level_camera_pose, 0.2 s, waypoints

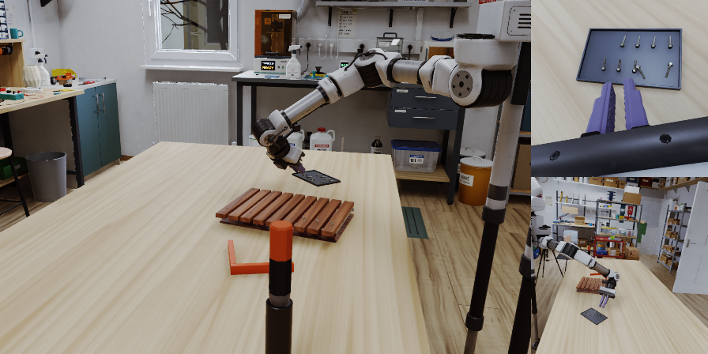R 116 449 1568, 51 65 56, 75 -1 -66, 12. Base. Camera 494, 0 29 96, 100 -1 0
R529612642551565556575499434012 B500500500

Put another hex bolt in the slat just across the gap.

R529614647561560552565500424012
